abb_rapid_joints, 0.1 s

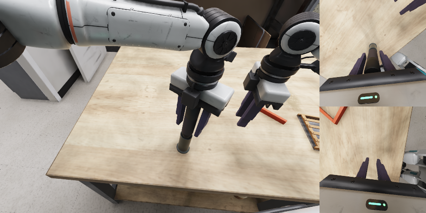R joints 83 71 -74 120 93 -99 -18, 378 -319 127, 0 0 -100, -91 41 0, 30. L joints 111 -12 -102 79 113 -79 36, 369 -137 142, 1 1 -100, -77 -64 -1, 53. Torso joints 283. Base. Camera 148 -13 491, 66 -11 -74, -16 -99 0
T_ROB_R: MoveAbsJ [82.8,71.0,-74.2,119.7,92.5,-99.1,-17.6], vmax, fine, tool0;
T_ROB_R: g_MoveTo 29.6;
T_ROB_L: MoveAbsJ [110.7,-12.2,-101.7,78.6,113.3,-79.2,36.0], vmax, fine, tool0;
T_ROB_L: g_MoveTo 52.7;
Set_torso [283.4];
Set_base [0.0,0.0,0.0];

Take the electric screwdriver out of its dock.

T_ROB_R: MoveAbsJ [82.5,71.1,-74.4,119.8,92.2,-98.7,-17.6], vmax, fine, tool0;
T_ROB_L: MoveAbsJ [109.9,-12.5,-103.3,79.0,112.8,-77.4,36.4], vmax, fine, tool0;
Set_torso [286.0];
